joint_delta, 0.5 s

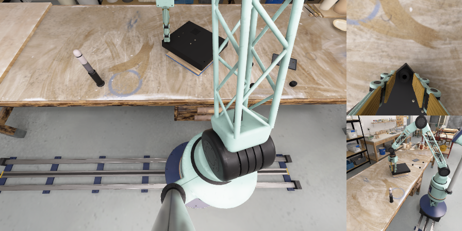R joints 9 31 109 0 41 -74, 730 -115 143, 0 0 -100, 90 -44 0, 47. Torso joints 6. Base. Head -26 65. Camera 35 184 653, 38 -19 -91, -44 -90 0

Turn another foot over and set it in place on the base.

R575433565516488570507 B500500500
